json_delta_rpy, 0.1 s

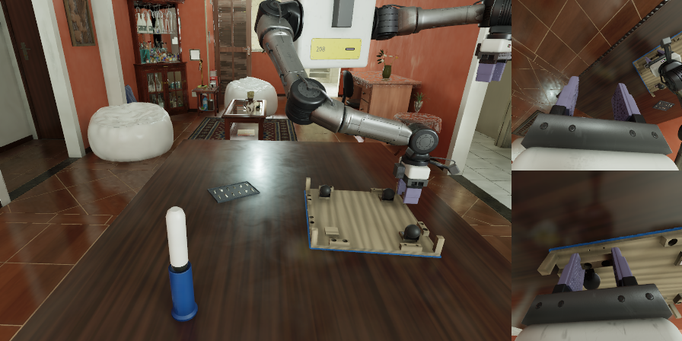R 509 17 47, 0 0 -100, 90 -43 0, 46. L 453 299 368, 0 0 -100, 26 -97 0, 55. Base. Camera 1127 -677 466, -87 31 -39, 33 94 1

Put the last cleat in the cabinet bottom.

{"right": {"position": {"x": 0.0, "y": 0.0, "z": -3.1}, "grip": 0.38}}
